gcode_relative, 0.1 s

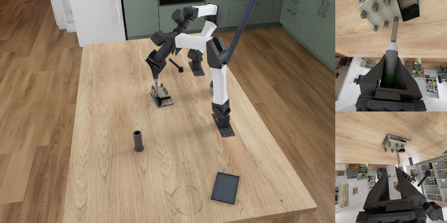R 226 -164 199, 52 52 -68, -71 71 -1, 22. L 363 22 177, 54 -27 -80, 45 89 0, 32. Camera 510 1535 1064, -11 -79 -60, -99 16 -4

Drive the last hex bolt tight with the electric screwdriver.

T2 G91 G1 X-0.2 Y0.2 Z-0.5 A0.0 B0.0 C0.0 S26.7
